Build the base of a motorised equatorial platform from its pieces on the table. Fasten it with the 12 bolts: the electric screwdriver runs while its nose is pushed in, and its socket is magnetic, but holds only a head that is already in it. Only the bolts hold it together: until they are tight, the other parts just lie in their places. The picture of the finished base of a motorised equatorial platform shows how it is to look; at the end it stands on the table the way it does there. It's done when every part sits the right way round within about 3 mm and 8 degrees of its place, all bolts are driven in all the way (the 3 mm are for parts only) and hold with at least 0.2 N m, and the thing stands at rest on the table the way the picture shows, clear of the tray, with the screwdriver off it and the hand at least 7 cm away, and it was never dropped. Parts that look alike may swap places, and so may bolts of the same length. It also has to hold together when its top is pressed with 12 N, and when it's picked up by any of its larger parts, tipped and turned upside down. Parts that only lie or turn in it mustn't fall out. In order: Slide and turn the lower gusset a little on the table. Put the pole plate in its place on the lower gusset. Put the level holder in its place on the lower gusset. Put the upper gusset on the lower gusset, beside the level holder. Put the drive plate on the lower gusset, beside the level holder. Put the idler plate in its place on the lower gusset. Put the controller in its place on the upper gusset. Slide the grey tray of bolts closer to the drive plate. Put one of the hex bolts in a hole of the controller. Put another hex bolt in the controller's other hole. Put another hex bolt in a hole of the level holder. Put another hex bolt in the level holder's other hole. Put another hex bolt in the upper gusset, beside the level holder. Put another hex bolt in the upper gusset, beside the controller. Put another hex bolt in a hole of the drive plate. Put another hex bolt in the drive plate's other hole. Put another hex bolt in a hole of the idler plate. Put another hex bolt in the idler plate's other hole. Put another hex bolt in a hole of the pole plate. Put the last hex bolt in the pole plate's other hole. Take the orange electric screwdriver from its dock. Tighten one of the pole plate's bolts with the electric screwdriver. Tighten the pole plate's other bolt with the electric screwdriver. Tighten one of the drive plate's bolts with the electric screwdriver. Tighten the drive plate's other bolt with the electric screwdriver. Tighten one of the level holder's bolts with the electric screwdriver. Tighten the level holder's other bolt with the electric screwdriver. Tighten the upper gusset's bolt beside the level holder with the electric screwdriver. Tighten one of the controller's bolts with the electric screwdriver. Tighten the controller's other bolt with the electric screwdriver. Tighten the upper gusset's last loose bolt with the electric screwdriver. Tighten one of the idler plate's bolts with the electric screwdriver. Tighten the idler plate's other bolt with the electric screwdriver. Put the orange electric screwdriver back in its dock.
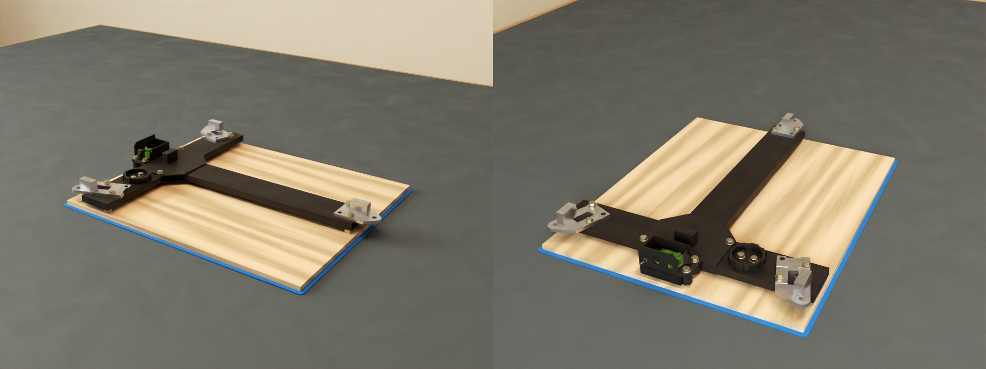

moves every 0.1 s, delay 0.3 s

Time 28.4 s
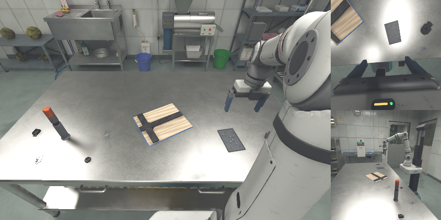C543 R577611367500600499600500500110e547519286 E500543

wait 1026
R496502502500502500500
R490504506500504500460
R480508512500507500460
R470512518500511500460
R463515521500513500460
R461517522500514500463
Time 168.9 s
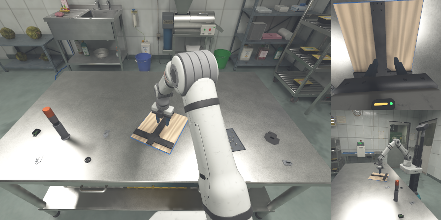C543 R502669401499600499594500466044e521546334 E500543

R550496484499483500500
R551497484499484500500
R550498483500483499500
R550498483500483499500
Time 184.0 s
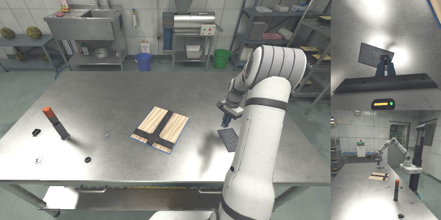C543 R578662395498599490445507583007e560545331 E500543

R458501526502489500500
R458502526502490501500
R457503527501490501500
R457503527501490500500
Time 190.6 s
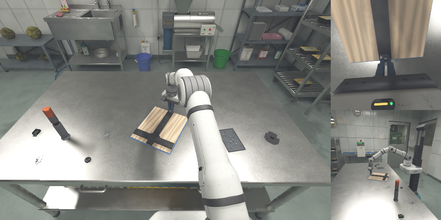C543 R509677438500600501410499544007e524577355 E500543

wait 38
R500500499
hold
R500499499500500500514
R500499499500500500505
hold
R500499500
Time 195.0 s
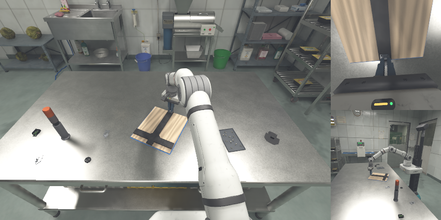C543 R509677438500600501410499544007e523577355 E500543

hold
hold
hold
hold
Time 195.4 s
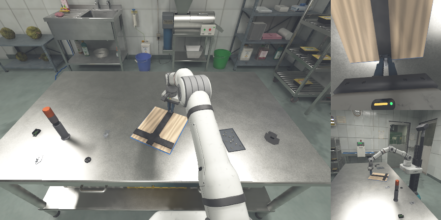C543 R509677438500600501410499544012e523577355 E500543

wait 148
R500497500
R500493500
R498486498
R494481495500500500539
R485482488500501500500
R475487480
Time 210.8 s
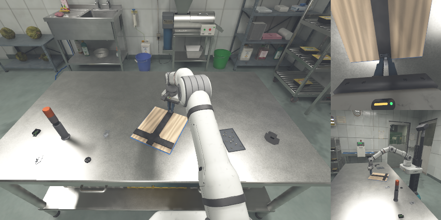C543 R509675438500600501410499544012e523575354 E500543

R467491473500502499500
R463494470501502499500
R461495468501502500500
R461495467500502500500
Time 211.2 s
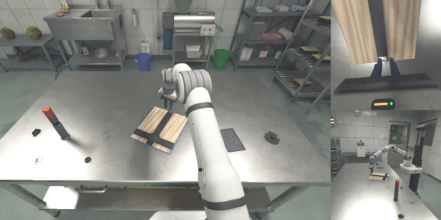C543 R501668431500600501411499545030e518567349 E500543

R461496468500502499500
R460497468500503499500
R460498468500503500500
R461498469501502500500
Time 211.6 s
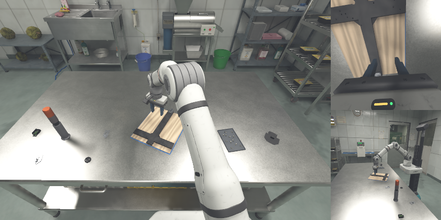C543 R486666419501600502412500548051e512560342 E500543

R462500469501502500500
R461500469500502500500
R461501469500502500500
R461502469500502500500
